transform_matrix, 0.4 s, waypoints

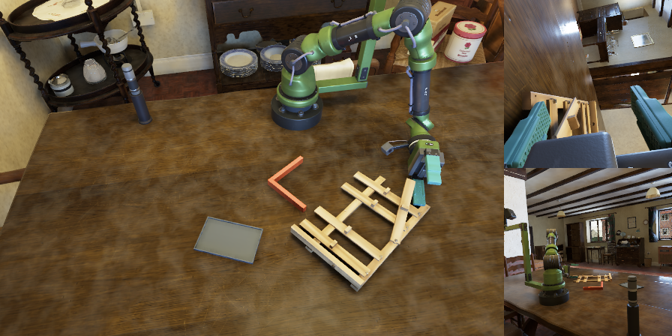R 423 225 828, 94 -33 -13, 12 -5 99, 93. Camera 884 -242 1508, -66 6 -74, 14 99 -4
matrix: 0.331 0.121 0.936 0.423 0.944 -0.045 -0.328 0.225 0.003 0.992 -0.129 0.828; gripper: 0.093

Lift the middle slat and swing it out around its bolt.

matrix: 0.325 0.136 0.936 0.424 0.946 -0.046 -0.321 0.224 -0.001 0.990 -0.144 0.822; gripper: 0.094
